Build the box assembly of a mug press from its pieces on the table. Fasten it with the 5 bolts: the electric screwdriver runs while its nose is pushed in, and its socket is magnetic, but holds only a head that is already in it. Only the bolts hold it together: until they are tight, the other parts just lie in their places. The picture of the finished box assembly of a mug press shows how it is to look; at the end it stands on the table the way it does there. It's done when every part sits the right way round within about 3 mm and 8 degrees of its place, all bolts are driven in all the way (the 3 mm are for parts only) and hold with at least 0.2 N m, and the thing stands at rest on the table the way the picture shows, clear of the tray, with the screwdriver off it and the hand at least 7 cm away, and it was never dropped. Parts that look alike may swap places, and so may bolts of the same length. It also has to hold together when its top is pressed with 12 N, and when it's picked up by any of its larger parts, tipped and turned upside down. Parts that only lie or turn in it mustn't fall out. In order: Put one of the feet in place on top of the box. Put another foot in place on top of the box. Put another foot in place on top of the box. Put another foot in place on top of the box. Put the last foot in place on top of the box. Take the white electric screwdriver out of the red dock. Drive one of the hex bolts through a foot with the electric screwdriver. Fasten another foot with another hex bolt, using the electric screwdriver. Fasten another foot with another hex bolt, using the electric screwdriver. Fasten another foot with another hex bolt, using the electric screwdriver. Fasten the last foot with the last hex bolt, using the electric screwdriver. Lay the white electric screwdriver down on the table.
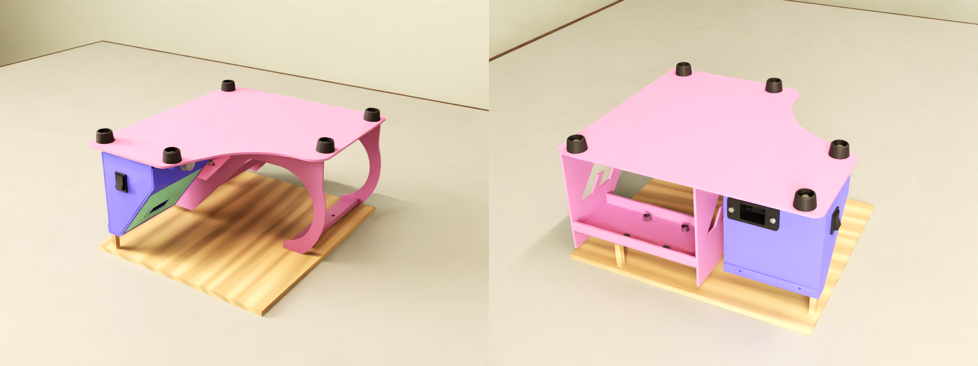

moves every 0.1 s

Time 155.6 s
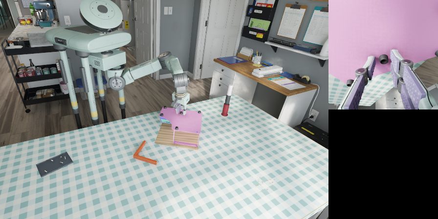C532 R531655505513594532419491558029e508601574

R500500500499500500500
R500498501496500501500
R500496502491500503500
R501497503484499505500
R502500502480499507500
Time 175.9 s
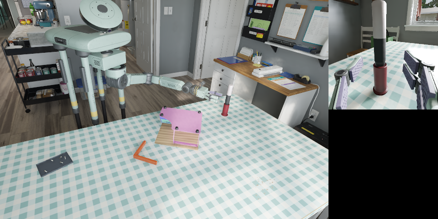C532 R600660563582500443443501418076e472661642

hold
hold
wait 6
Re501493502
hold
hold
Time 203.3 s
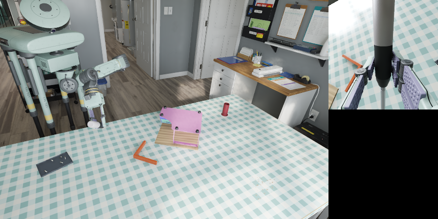C532 R424642446526575440404526491030e433605571

R452511468504510506500
R452511468503510506500
R451509468503510506500
R451508469503511506500
R451508470502511506500
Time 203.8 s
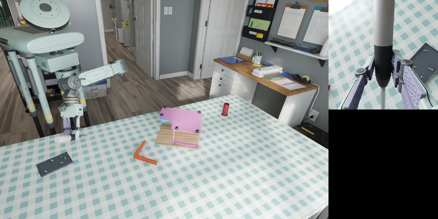C532 R397648429506582443402515511030e435605547

R449508469502511506500
R450508469502510506500
R452507472501510506500
R458507477500510505500
R464506480500508505500
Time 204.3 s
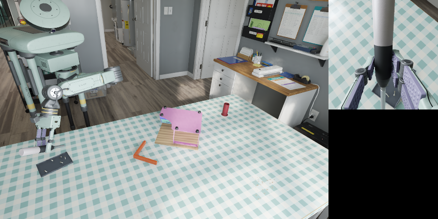C532 R371653415487584447405504530030e431608524

R471505482500506504500
R480504487499505503500
R484502491499504502500
R490501495
R496500498
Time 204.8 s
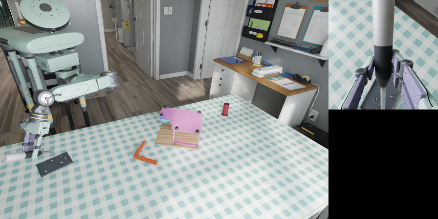C532 R361655410481583448407501536030e427612514

hold
hold
R500498500
hold
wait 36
R499500501500501501500
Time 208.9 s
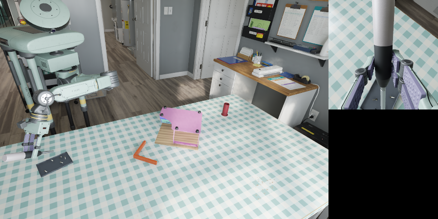C532 R361655410481583448407501536030e427612514

R497502501501504500500
R493504502501507498500
R487508503503513497500
R483511505504519496500
R480514509505525496500
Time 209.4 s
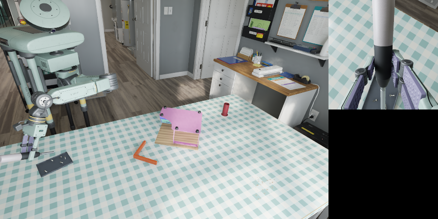C532 R356658412475586456416502554030e426615510

R478516514505530496500
R477516518504532498500
R480515521503533500500
R484511524502534501500
R489507526501533503500
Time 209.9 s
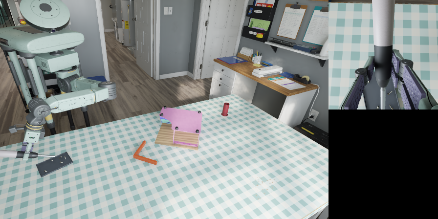C532 R346666421460589480455501589030e425626504

R493505525500530505500
R497504524500528505500
R500502520499523505500
R502500516499518505500
R503500511499513504500
